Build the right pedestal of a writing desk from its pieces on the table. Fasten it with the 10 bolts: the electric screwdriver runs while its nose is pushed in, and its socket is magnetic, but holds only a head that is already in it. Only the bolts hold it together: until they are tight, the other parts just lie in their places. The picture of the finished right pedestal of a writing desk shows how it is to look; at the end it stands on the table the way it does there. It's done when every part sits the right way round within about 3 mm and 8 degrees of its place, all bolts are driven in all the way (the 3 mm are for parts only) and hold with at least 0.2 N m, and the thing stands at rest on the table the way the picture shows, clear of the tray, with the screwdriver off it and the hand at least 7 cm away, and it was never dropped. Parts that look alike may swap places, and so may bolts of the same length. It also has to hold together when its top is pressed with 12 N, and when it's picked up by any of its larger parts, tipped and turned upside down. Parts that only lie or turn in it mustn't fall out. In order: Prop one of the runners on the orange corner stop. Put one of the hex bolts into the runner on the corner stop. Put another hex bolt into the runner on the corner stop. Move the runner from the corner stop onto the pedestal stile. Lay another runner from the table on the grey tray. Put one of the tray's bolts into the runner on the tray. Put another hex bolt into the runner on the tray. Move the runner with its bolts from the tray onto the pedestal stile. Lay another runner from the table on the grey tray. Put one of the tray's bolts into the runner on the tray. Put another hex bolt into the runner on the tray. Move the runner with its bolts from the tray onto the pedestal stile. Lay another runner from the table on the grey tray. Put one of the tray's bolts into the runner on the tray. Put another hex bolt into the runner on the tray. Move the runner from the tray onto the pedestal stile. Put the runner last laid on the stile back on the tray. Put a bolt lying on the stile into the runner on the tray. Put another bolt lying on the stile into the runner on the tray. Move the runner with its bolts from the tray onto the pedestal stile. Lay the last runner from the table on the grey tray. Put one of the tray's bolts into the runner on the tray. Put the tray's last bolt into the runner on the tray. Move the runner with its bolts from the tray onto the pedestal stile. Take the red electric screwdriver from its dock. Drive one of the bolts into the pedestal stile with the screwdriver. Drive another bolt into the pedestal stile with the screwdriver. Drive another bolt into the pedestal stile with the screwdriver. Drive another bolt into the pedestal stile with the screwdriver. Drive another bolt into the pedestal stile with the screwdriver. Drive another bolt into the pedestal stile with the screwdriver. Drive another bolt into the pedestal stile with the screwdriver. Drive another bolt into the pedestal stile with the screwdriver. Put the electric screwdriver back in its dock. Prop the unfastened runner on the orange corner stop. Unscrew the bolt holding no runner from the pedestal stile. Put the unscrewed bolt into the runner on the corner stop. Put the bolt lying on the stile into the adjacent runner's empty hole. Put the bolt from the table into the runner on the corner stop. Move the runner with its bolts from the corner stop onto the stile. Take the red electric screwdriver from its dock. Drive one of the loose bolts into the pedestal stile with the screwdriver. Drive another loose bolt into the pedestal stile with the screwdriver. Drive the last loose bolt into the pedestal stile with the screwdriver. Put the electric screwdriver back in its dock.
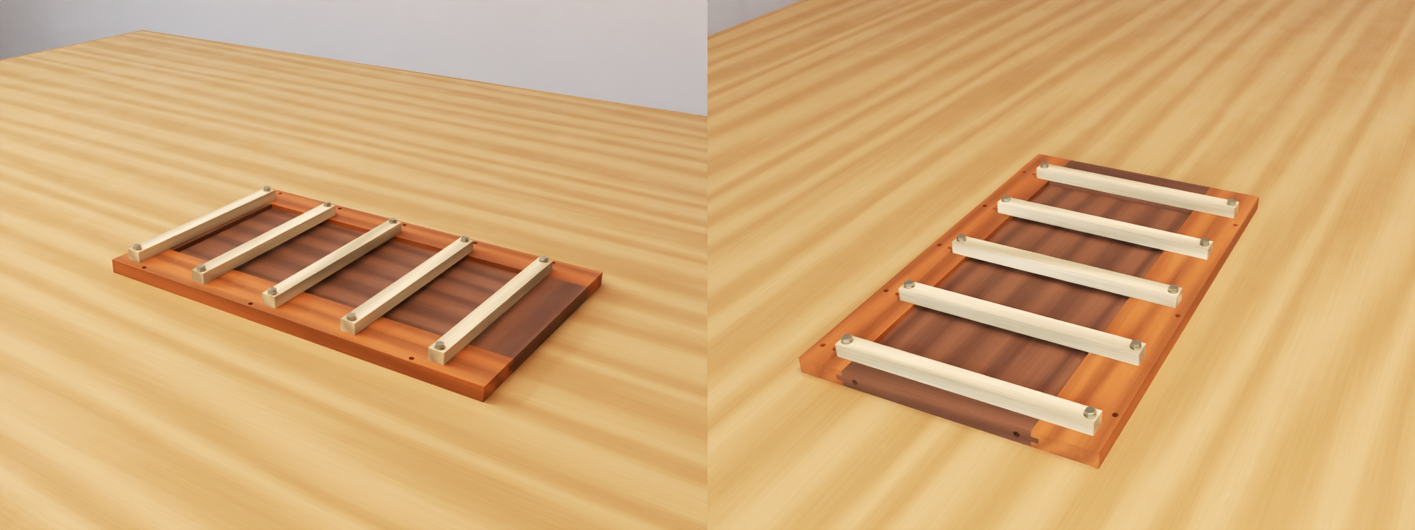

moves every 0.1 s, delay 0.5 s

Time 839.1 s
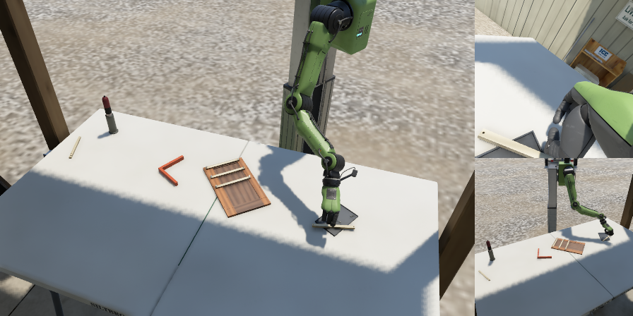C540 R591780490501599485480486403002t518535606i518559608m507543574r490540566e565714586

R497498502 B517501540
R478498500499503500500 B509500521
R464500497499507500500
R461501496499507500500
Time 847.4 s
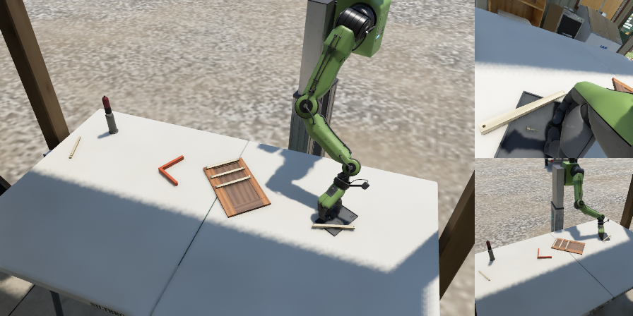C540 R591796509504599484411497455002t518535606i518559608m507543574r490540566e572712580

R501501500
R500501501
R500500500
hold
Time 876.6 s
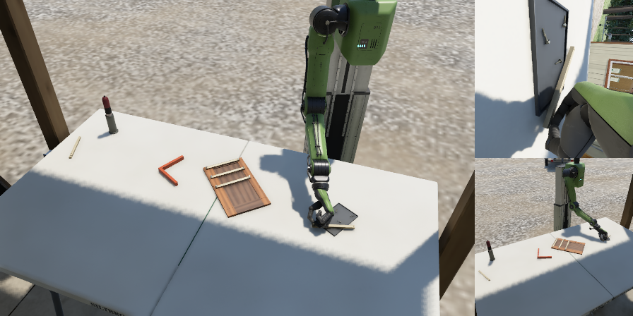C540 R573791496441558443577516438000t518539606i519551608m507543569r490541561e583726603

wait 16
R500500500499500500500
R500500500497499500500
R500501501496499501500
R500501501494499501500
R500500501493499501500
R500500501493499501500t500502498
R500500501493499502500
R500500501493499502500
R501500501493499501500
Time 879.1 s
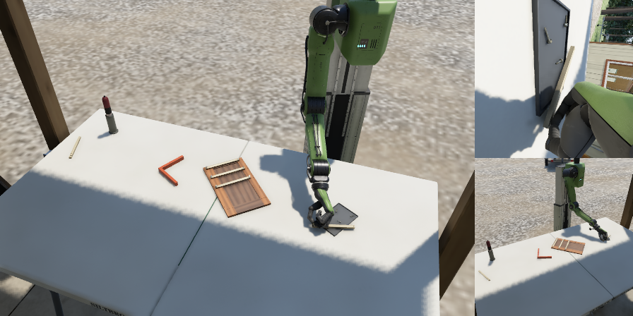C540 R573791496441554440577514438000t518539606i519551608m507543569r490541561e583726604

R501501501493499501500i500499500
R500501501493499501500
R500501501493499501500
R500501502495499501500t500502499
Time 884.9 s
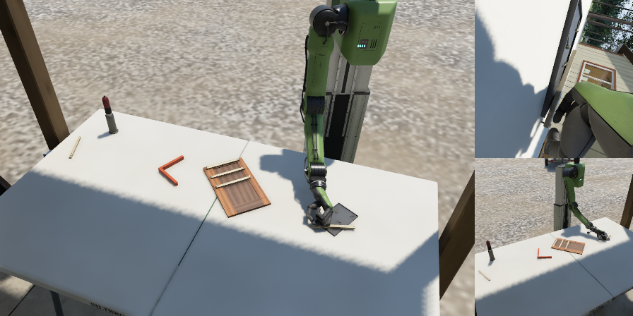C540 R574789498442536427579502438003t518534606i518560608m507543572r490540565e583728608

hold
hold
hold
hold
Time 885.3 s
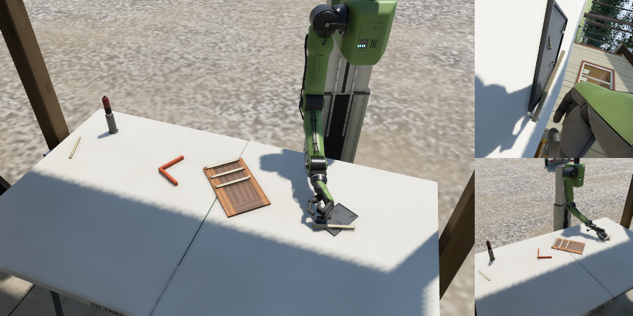C540 R574784500442536427579502439004t518534606i518561608m506543574r490540566e583729614

hold
hold
hold
hold
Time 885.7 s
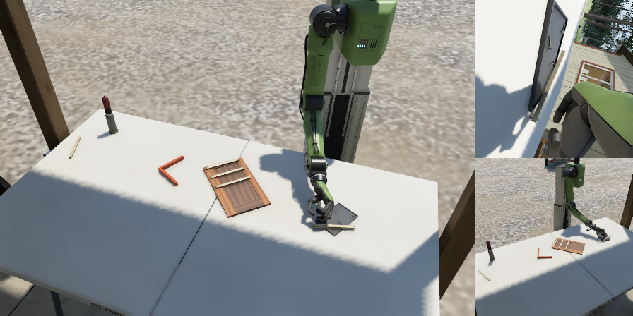C540 R574784500442536427579502439004t518534606i518561608m506543574r490540566e583729614

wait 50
R500496499499500500500
R499490498496500500500
R499485497495500500500
R500484496495500501500
R500487497496500501500
R500494499
hold
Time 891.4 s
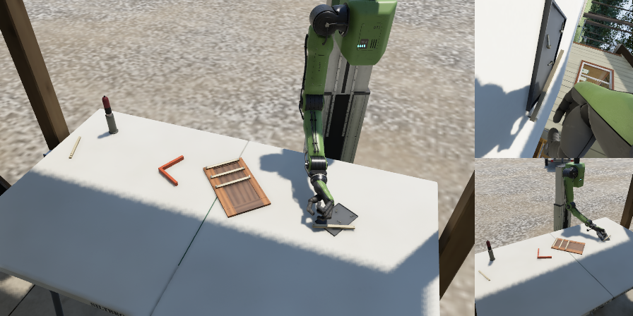C540 R574782499442534426579500439004t518534606i518561608m506543574r490540566e582729614

R500500500500500500500
hold
hold
Rt500500499i500498501
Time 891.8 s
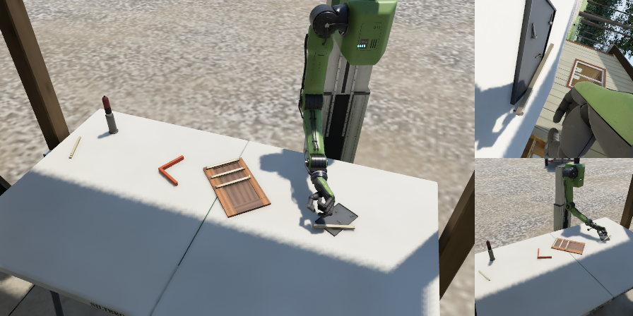C540 R574776498442529424579497439004t518534606i518561608m506543574r490540566e582729616

Rt500504495i499495508
Rt501508488i499491514
Rt503509480i499491514
Rt503507481i500491507
Rt502503487i500494501
Rt501501494i500496499
Rt500500497
hold
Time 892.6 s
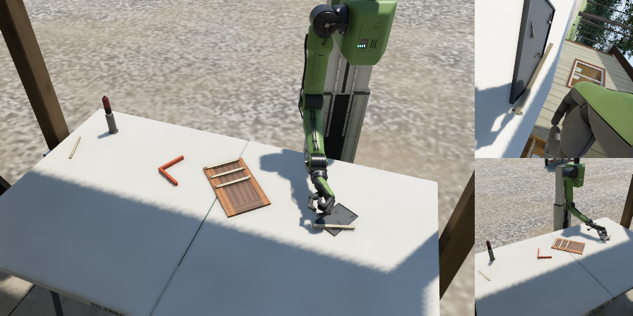C540 R574776498442529424579497439000t518538601i517557618m506543574r490540566e582729616

Rt500500499
hold
hold
hold
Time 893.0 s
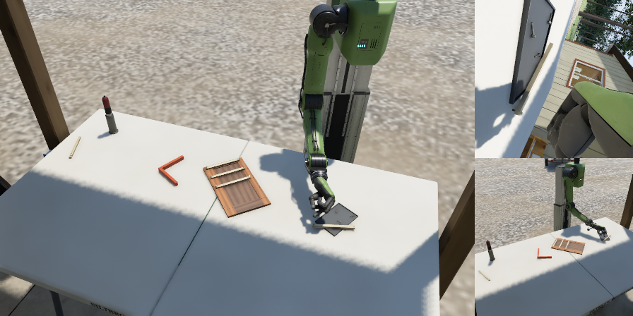C540 R574776498442529424579497439000t521544581i517549625m506543574r490540566e582729616

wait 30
R501497496499501498500
R501494492499501495500
R500491487498502492500
R500487483497503489500
R500486481497503488500
R500486481498503489500
R500489485499502491500
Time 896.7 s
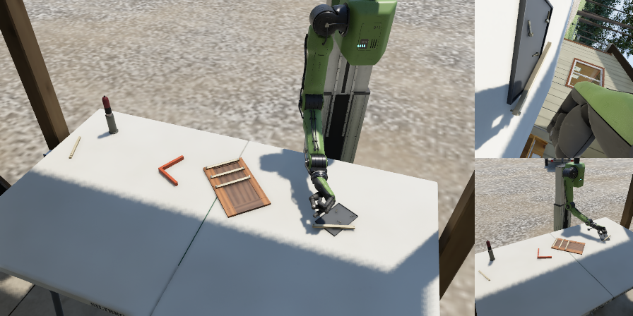C540 R574775496443531424578494438000t521544580i517548625m506543574r490540566e582729614

R500492490499501494500
R500496495499501497500
hold
hold
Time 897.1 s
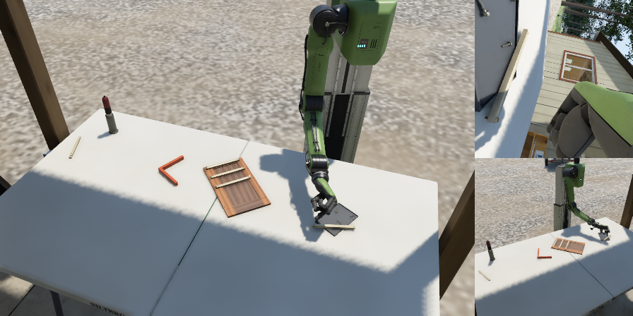C540 R574770489445537425574479436000t521544580i517548625m506543574r490540566e582728608

R501500500500500500500
hold
hold
R502500500 B498500506
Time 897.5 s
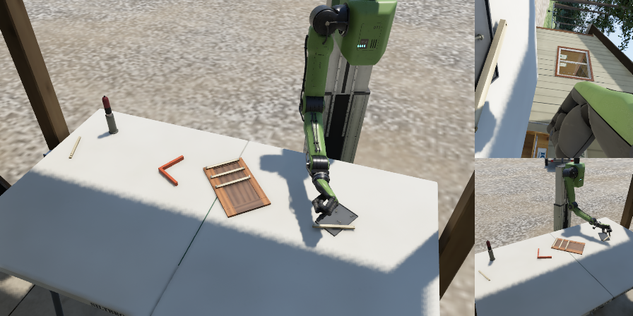C540 R574768486447540425571474435000t521544580i517548625m506543574r490540566e581727606

R509500497500499500500 B494500518
R521499494 B489500532
R530499493500498501500 B485499544
R533500494500497501500 B481499555
R531499495 B478499563
R527500498500498500500 B476499569
R523499500500498500500 B475498574
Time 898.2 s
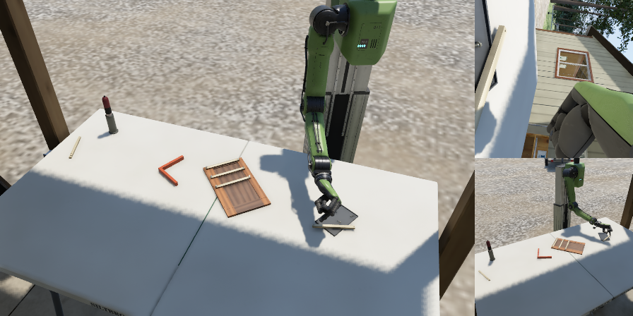C540 R582768485450540423574474438000t521544580i517548625m506543574r490540566e586727605

R517499501 B475498576
R511500501500499501500 B475498573
R501501500 B476498568
R493500499500501500500 B478499562
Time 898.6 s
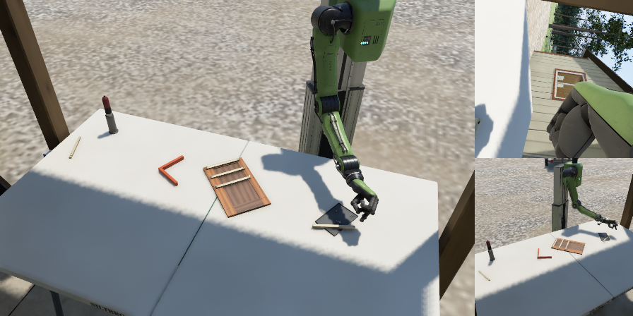C540 R624768487467539414586474455000t521544580i517548625m506543574r490540566e602725605

R486500497 B481499553
R481500494500502499500 B485499543
R477500492500502499500 B489499532
R473501490500502499500 B494500518
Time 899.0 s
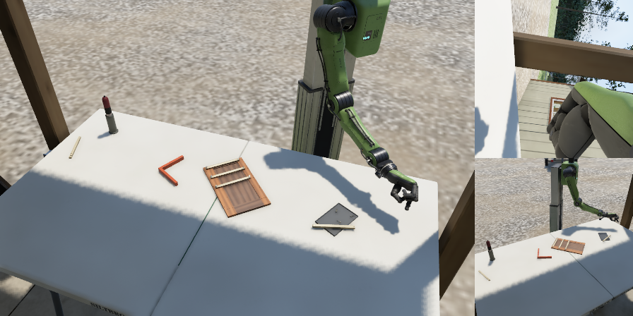C540 R665768502488539409594475477000t521544580i517548625m506543574r490540566e613725611

R469500488500503500500
R470501489501502500500
R478500492501502499500
R487500496
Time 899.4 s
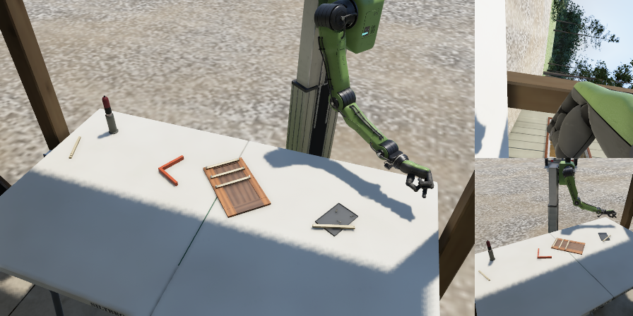C540 R679768515501539408596474490000t521544580i517548625m506543574r490540566e613726616

hold
R498500499
R499500499
hold
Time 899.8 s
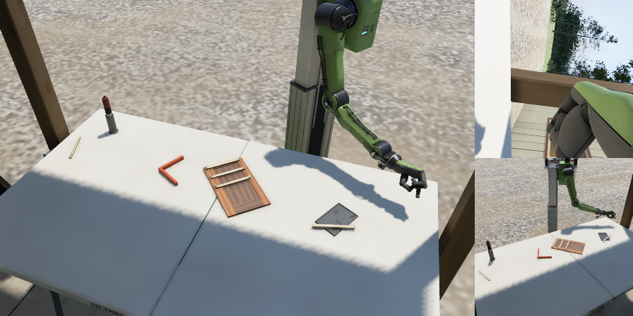C540 R670768513500540408596474488000t521544580i517548625m506543574r490540566e607727615

hold
hold
hold
hold
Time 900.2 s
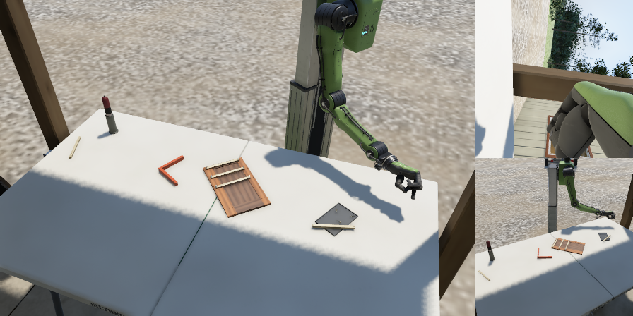C540 R666768512499540408596474487000t521544580i517548625m506543574r490540566e604727615

hold
R496499499502501498500
R491499499504502496500
R484498499507503493500
R478498498509504491500
R474498497511505490500
R473498496513506489500
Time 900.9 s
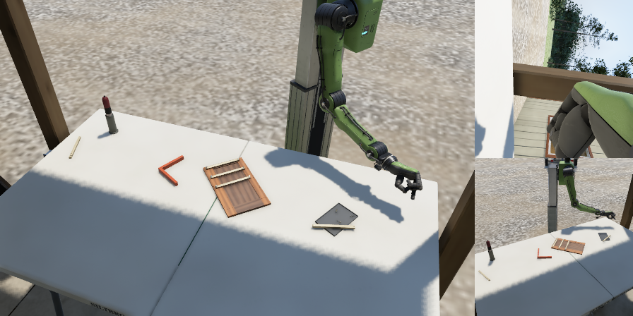C540 R666768511499540408596474487000t521544580i517548625m506543574r490540566e604727615

R472499496513507490500
R471499496513508490500
R472499496514509491500
R474498495513509492500
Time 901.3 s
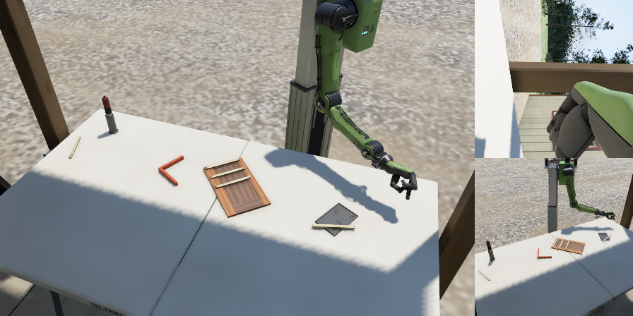C540 R659767511499551414591465479000t521544580i517548625m506543574r490540566e596727615

R474498495513510492500
R474498496513511493500
R475497496513512493500
R476498496512512493500
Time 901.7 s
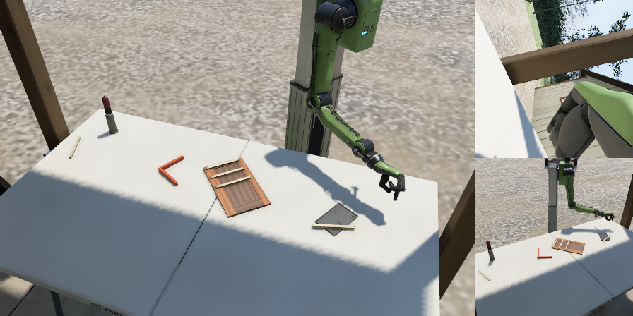C540 R648768510500565424583458463000t521544580i517548625m506543574r490540566e588727614

R476499496511513494500
R477499496511513495500
R478499497511514495500
R478500497510515495500
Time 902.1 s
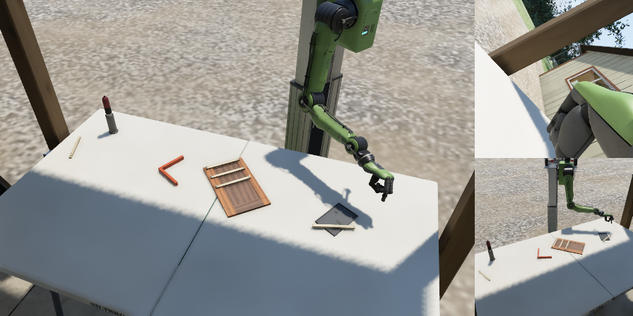C540 R635767509498581441569459440000t521544580i517548625m506543574r490540566e578725611

R479501496510515496500
R480503496509515496500
R481504496509515496500
R481505497509516496500
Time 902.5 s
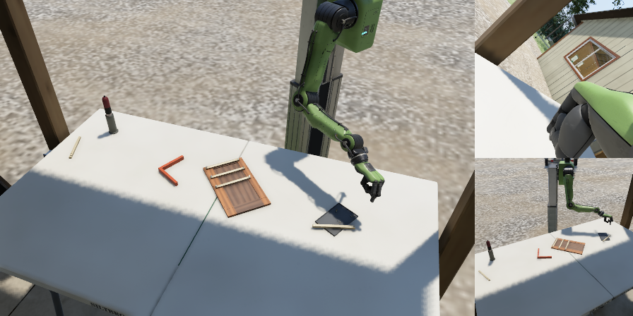C540 R624767508495590457551465422000t521544580i517548625m506543574r490540566e572722608

R482507497508516496500
R482509497508516497500
R483512497508516497500
R484515498507516496500
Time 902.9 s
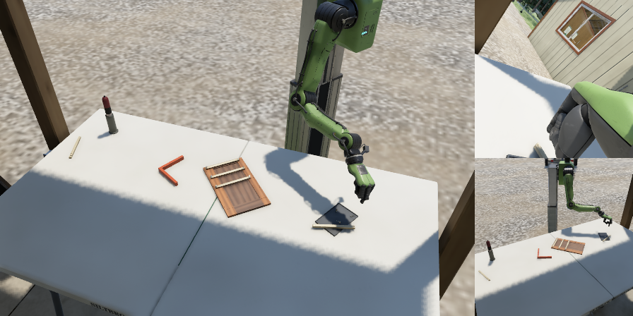C540 R615769507494596471530474408000t521544580i517548625m506543574r490540566e570720604

R486521499507515496500
R489525498506513496500
R494525499505508497500
R498520499503504498500
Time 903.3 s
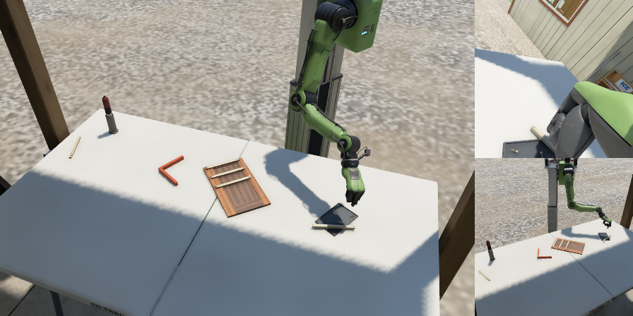C540 R607773506494599485505486401000t521544580i517548625m506543574r490540566e571719600

R499512499501502499500
hold
R499500500500500500500
hold
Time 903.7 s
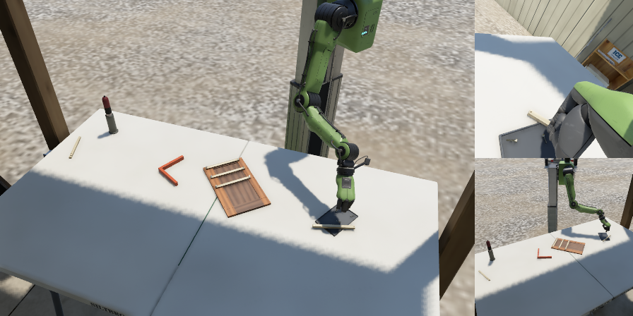C540 R602781506498600495485495401000t521544580i517548625m506543574r490540566e574718598

hold
hold
hold
hold
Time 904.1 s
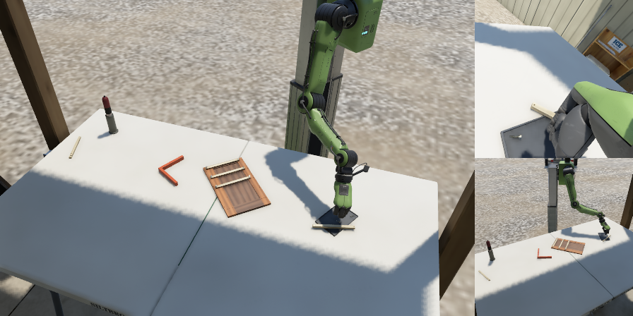C540 R602787506500600498481498402000t521544580i517548625m506543574r490540566e577718596

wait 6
R500502500
R500507500
R501509500
R501509499500500499500
R501505499
R500502500500500500500
hold
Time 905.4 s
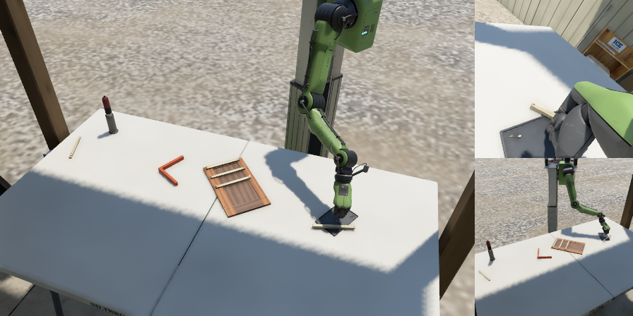C540 R602789506500600498481498402000t521544580i517548625m506543574r490540566e578718596

hold
hold
hold
hold
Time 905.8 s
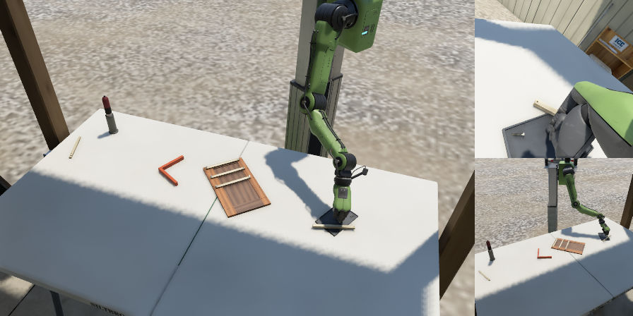C540 R602791505501600499481499402000t521544580i517548625m506543574r490540566e579718596

R500501501
hold
R500501500
R500501500
R501501500
R501501500
R501501500500500500500
hold
R500500500
